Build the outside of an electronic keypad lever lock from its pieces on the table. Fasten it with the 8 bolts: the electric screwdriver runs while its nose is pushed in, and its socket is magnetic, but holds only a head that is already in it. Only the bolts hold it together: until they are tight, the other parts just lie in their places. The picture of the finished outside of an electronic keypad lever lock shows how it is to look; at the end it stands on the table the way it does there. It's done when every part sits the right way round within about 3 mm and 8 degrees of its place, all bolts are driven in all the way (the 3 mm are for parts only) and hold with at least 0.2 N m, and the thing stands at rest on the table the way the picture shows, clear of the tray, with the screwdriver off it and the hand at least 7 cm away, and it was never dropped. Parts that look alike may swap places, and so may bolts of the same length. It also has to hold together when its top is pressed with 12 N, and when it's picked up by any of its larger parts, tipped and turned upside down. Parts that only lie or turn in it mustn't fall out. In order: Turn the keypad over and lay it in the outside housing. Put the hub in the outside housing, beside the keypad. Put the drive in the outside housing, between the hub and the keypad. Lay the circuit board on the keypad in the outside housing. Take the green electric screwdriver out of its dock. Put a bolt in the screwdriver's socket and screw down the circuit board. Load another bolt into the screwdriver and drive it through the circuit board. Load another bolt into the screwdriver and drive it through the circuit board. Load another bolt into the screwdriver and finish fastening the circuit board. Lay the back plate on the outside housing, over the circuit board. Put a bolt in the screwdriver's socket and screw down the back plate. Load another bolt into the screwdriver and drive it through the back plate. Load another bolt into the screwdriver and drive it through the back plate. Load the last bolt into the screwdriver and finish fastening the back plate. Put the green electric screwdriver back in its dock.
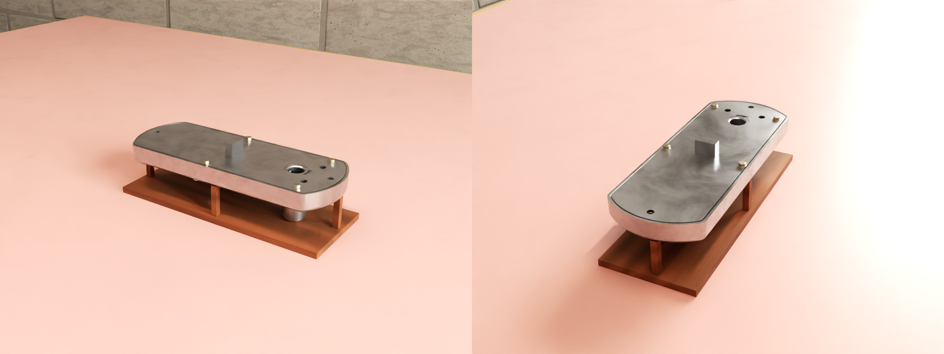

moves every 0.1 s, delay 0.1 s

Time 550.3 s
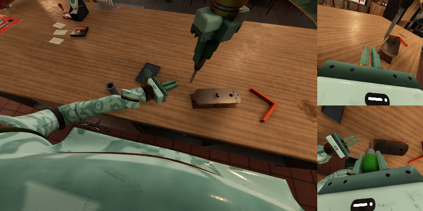C565 R537563320499600500593501537035e596528287 L519600325585522548551488415009e404593279

R542508478499498499500 L480499510474493491500
R541508478499498500500 L480497513472492490500
R540508478e533505467 L480498513470491490500
R537509480 L481499513470491490500
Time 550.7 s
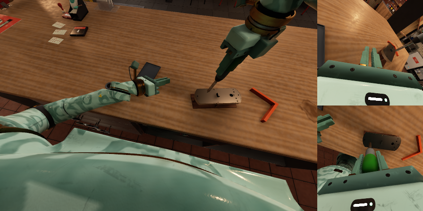C565 R555567310499600500592501539035e612533275 L510599329583529547555449434009e397589279

R528510484499499499500 L481499513471491490500
R520511489 L481500513471490490500e490491502
R511509494 L483501513471487492500
R505507497500500500500 L485501511472485494500
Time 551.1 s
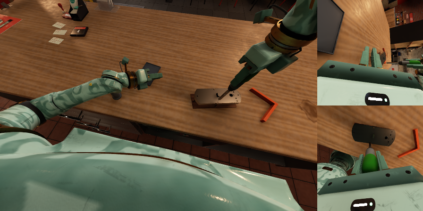C565 R567572304500600499592500540035e622536264 L502599335581537544552418474009e392584280

R502503499 L486502510473483496500
R500501499 L487503509474482498500
L488504508474481499500
L487504508474481499500
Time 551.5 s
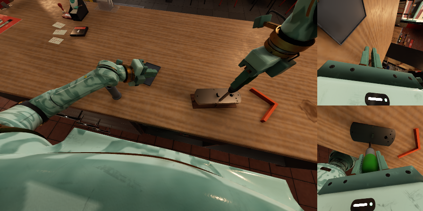C565 R567574304500600499592500540035e623538262 L496601340572552546547415523009e393584281

L487503508474481499500
L487504508473481499500
L488504507473481499500
L488503507473480500500
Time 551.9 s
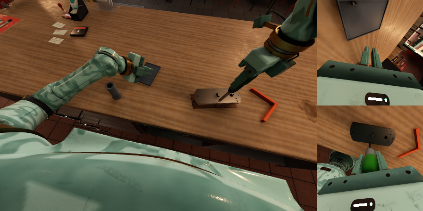C565 R567574304500600499592500540035e623538263 L490603343560569541531433567009e395583286

L488503507475480500500
L488504506476478500500
L489504506479476502500e510494514
L489504507482475505500
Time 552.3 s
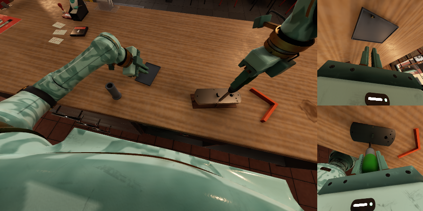C565 R567574304500600499592500540035e623538263 L485604346549582530504464593009e398579293

L489506507484473507500
L489506507485471508500
L489505507486471508500
L489505506486472508500
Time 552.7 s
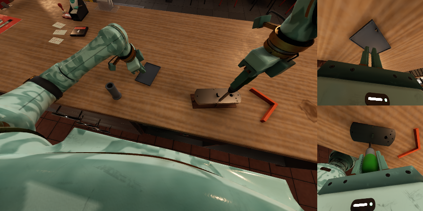C565 R567574304500600499592500540035e623538263 L480607350528593524466486593009e404576300

L489505505486472508500
L490506505486471508500
L491506504487473508500
L492507504488476507500
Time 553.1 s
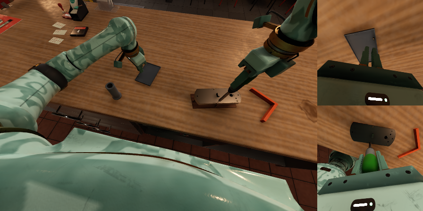C565 R567574304500600499592500540035e623538263 L475610352509599511430498572009e410570307

L494509503491482505500
L495510501495489503500
L498510500498495501500
L499509499
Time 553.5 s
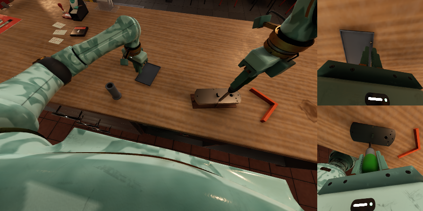C565 R567574304500600499592500540035e623538262 L473614353500600500415500553009e414567311

L500505499500500500500
hold
hold
hold
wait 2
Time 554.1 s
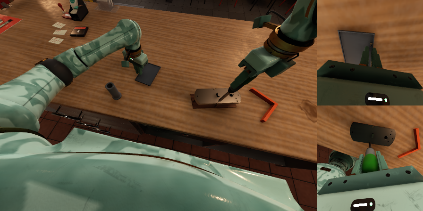C565 R567574304500600499592500540035e623538262 L473617353500600500415500553009e415569311

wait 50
L498500498
R499500499 L496500496
R499501499 L494501494e494504495
L493501492500500500503
R500500499 L494502493500500500503
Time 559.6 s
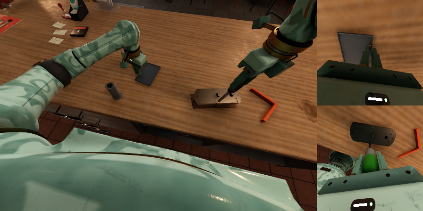C565 R567574304500600499592500540035e623539263 L472617352500600500415500553009e413569309

R500501499 L495502495500500500488
R500501499 L497502498
R500501499 L499503499
hold
